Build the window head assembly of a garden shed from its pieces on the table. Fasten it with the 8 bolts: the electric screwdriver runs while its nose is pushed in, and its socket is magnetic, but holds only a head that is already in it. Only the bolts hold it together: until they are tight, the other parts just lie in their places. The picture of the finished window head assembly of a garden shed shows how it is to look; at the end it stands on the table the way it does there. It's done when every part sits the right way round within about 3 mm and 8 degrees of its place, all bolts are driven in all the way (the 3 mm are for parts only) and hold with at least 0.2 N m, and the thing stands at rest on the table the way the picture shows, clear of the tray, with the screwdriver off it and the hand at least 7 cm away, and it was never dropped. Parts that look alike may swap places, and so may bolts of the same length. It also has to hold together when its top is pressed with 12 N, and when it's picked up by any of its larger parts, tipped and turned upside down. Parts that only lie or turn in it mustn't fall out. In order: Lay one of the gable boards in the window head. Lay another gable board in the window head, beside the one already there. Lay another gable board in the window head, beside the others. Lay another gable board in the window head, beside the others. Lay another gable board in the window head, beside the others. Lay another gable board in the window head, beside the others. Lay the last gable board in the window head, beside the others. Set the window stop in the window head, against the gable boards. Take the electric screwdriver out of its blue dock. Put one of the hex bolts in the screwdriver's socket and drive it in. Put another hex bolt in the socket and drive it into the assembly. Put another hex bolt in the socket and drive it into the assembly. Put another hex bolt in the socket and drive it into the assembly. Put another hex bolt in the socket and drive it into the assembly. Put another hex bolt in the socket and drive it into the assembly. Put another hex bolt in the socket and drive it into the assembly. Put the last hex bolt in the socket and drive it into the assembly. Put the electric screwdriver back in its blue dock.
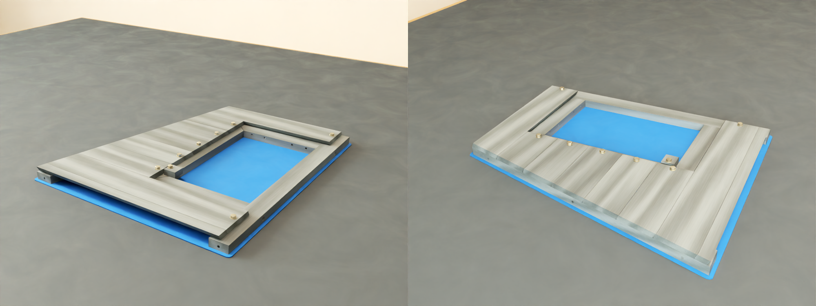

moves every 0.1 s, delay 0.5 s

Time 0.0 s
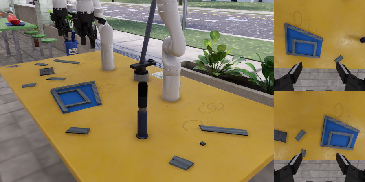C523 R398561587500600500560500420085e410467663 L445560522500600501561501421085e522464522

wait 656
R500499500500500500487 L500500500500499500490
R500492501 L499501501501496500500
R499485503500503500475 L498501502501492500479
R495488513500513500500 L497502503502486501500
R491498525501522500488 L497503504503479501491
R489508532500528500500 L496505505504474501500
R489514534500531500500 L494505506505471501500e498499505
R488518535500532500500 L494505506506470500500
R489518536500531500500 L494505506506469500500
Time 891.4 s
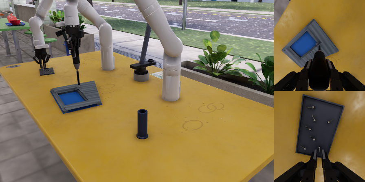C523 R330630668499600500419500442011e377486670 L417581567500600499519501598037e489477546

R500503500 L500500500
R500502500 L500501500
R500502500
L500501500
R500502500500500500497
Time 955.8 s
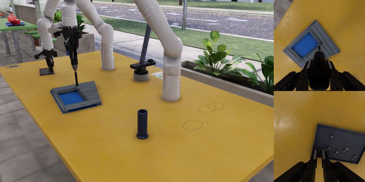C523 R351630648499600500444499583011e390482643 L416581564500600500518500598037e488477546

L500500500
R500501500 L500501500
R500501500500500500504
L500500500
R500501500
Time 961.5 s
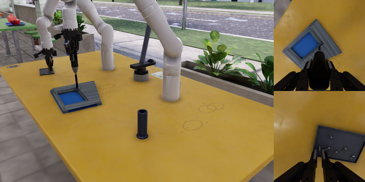C523 R351628647499600500444499583011e392481642 L416584564500600500518500598037e487478546

hold
hold
hold
hold
hold
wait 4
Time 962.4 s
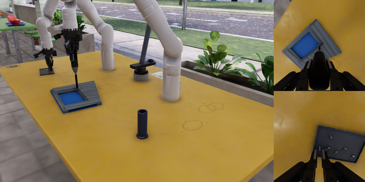C523 R351628647499600500444499583011e392481642 L416584563499600500518500598037e488477546

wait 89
L500500500
L500502500
L500504500
L500505499
L501505499
L501505499
L501505500
hold
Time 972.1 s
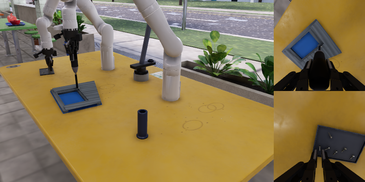C523 R351628647499600500444499583011e392481642 L416584564500600500518500598037e487478546

hold
hold
hold
hold
L500505499
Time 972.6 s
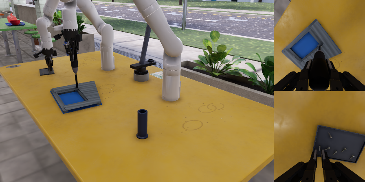C523 R351628647499600500444499583011e392481642 L416585564499600500518500598037e487478546

hold
L500506499
R501503500500499499500
R501506500500498499500
R501506500
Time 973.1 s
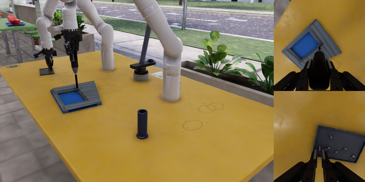C523 R351628647499600500444499583011e392481642 L416585564499600500518500598037e487478546

R500504500
R500503500 L501505500
R500503500 L501506500
R500503500
R500503500
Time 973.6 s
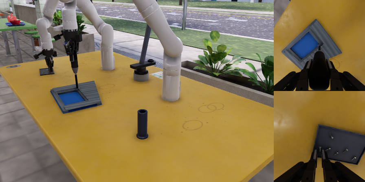C523 R351630647500600500443500582011e390482642 L416585563500600500518500598037e487478546

R500504500
R500505500
hold
R500504500500500500503
L500506499
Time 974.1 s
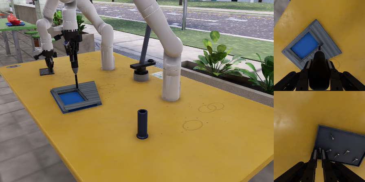C523 R351631647500600500443500582011e389482642 L416585564499600500518500598037e487478546

R500504500501500500496
hold
hold
hold
R499504502500500500495
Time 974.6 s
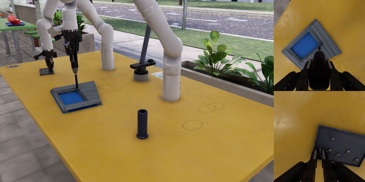C523 R351631647499600499443500582013e389482643 L416585564500600500518500598037e487478546

hold
L501506500
hold
hold
hold
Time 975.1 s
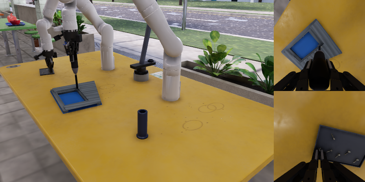C523 R351630647499600499442500582000e389482643 L416586563500600500518500598037e487478546

hold
hold
hold
L501506499
hold
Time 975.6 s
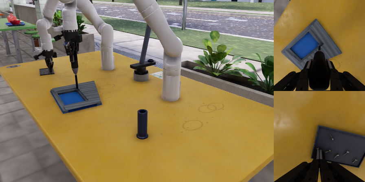C523 R350631647499600499442500582000e389482643 L416586564499600500518500598037e487478546

hold
hold
R502503500
R502500500 L500506500
R501496501501500499514
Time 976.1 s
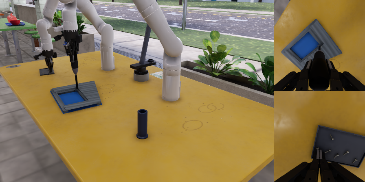C523 R350631647499600499442500582000e389482643 L416586563499600500518500598037e487478546

R500492501501500500511
R499490500
R500491500
R499494500 L501506499
R499497500
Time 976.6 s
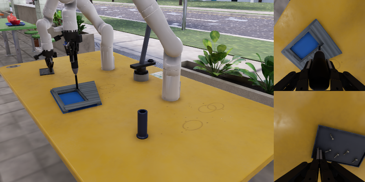C523 R351630647500600500442500582000e389482643 L416586564500600500518500598037e487478546

hold
hold
hold
hold
hold
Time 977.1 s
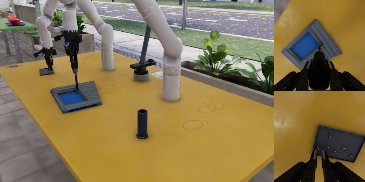C523 R350627647499600500442500582011e392480643 L416586564500600500518500598037e487478546

hold
L501506500
hold
hold
hold
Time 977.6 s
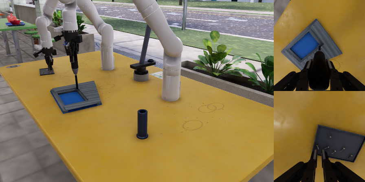C523 R350627647499600500442499582011e392480643 L416586563499600500518500598037e487478546

hold
hold
hold
hold
hold
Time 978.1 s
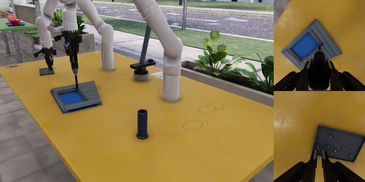C523 R350627647499600500442499582011e392480643 L416586563499600500518500598037e487478546

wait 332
R500500500500501500500
R500499501500504500500
R499498501500509500500
R498497501500515500500
R498496501500520500500e504501490
R498495503500525500500
R497494503500530500500
R497493503500532500500
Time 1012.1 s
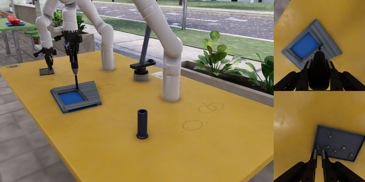C523 R350626648499600500446500584011e393480642 L416586563499600500518500598037e487478546

R498493503500531500500
R497494504500530500500
R497497502500527500500
R499504502500522499500
R499510502500516500500e494510489
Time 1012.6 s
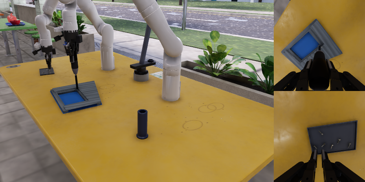C523 R349623649499600500488500599011e395480637 L416586564499600500518500598037e487478546

R500513501500508500500
R501512500
R500507500500500500500
L501506500
hold
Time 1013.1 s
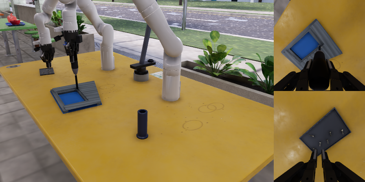C523 R348623650500600500537500593011e395483632 L416586564499600500518500598037e487478546

hold
hold
hold
hold
hold
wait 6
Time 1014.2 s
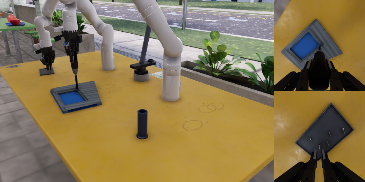C523 R348627650499600500540500591011e393485631 L416586564499600500518500598037e487478546

hold
hold
hold
hold
hold
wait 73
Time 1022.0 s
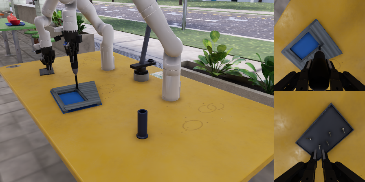C523 R348627650499600500540500591011e393485631 L416586564499600500518500598037e487478546

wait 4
R500503500
R500507501501501500500
R501509501
R500506500
R499503500
R499502500
R500503500
R500503500
R501503500
R500502500
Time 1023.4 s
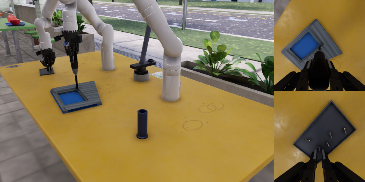C523 R348630650499600501541499591011e391487630 L416586564499600500518500598037e487478546

R500503500
hold
R500502500
R500501500500500500503
R500501500500500500497
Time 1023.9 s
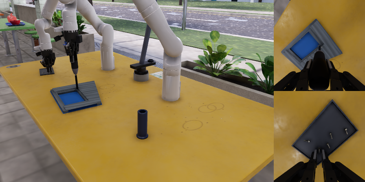C523 R348631650500600501541500591011e390488630 L416586564499600500518500598037e487478546

hold
R500499500
hold
R499501500
R500500500
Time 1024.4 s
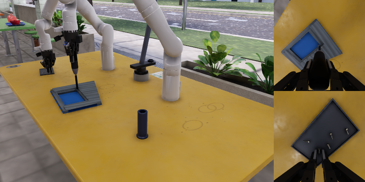C523 R348632650500600501541500591014e390488630 L416586564499600500518500598037e487478546

hold
hold
hold
hold
hold
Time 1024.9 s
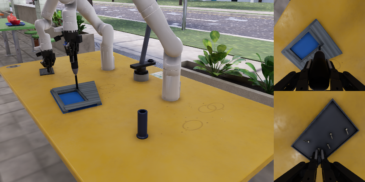C523 R348632650500600501541500591006e390488630 L416586564499600500518500598037e487478546

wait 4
R499501500
R499501500500500500504
R499501500500500500504
R500501500500500500495
hold
R500498500
R500501500
hold
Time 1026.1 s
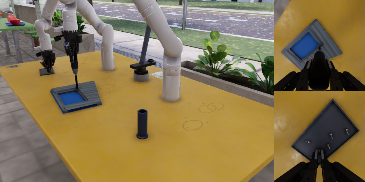C523 R348632650500600501541500591006e390488630 L416586564499600500518500598037e487478546

hold
hold
hold
hold
hold
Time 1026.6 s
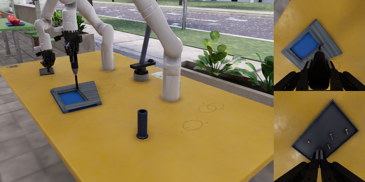C523 R347632650499600501541500591002e389488630 L416586564499600500518500598037e487478546

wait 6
R501499500
R501492500
R500485498500497499500
R500480493498490497500
R503482488497482494500
R503486485495475493500
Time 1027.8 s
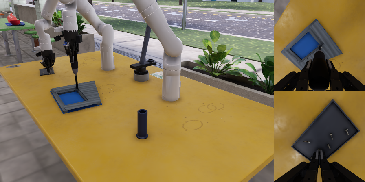C523 R348631650500600501541499591002e390488630 L416586564499600500518500598037e487478546

R504493482493470492500
R504495481491469492500
R505495481490469493500
R505495481489470494500
R504495481488470494500e485507511
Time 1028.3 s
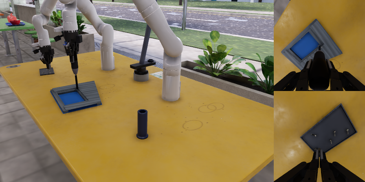C523 R349623646507600497518502598002e393484634 L416586564499600500518500598037e487478546

R504495481488470494500
R504495481487471495500
R505495481485471495500
R505495480484472495500
R504494480483472496500
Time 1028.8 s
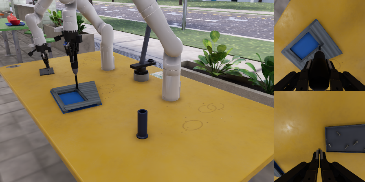C523 R351620636523597488463520591002e386485641 L416586563499600500518500598037e487478546

R504494480483473497500
R505495481482473498500
R505495481480474498500
R504495482479475498500
R504495481479475499500
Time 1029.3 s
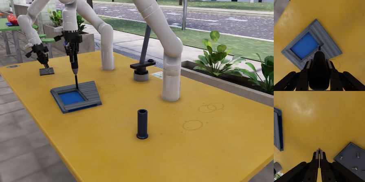C523 R353617625539590480425544550002e378490648 L416586563499600500518500598037e487478546

R504494480479476499500
R504495481479477499500
R503496485480480500500
R504496486481483500500
R502496489485487500500e491512504
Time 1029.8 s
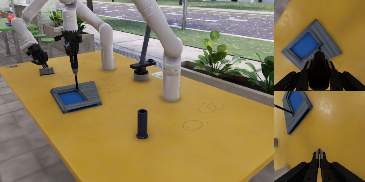C523 R355614615553580472415552491002e369497655 L416586563499600500518500598037e487478546

R502498491489491500500
R501499494492494500500
R501500496495496500500
hold
hold
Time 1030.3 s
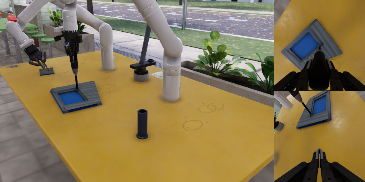C523 R357612607563570466426541446002e361506659 L416586563499600500518500598037e487478546

hold
hold
hold
hold
hold
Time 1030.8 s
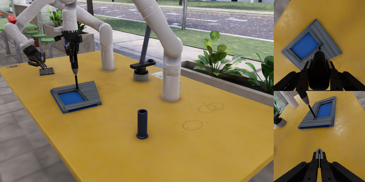C523 R357611605565567465430536438002e360508659 L416586564499600500518500598037e487478546

hold
L501505500
L501502500
L501499500
L501499500
L501500500
L501500500
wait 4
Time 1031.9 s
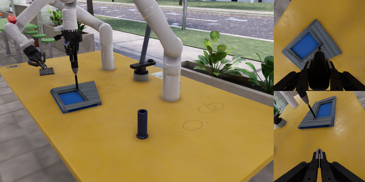C523 R357611605565567465430536438002e360508659 L416586563499600500518500598037e487478546

hold
hold
hold
hold
hold
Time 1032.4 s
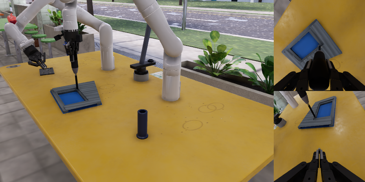C523 R357611605565567465430536438002e360508659 L416586563499600500518500598037e487478546

hold
L500502500
L500503500
L500504500
L501505500
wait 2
L501504500
L501505500
hold
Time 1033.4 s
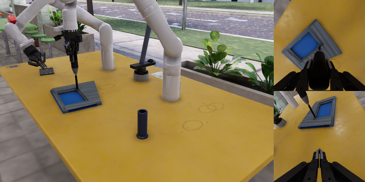C523 R357611605565567465430536438002e360508659 L416586564499600500518500598037e487478546

hold
hold
L500505499
hold
hold
L501505500
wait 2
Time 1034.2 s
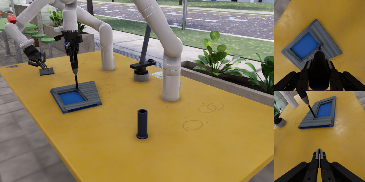C523 R357611605565567465430536438002e360508659 L416586564499600500518500598037e487478546

hold
hold
hold
L501502500
L501499500
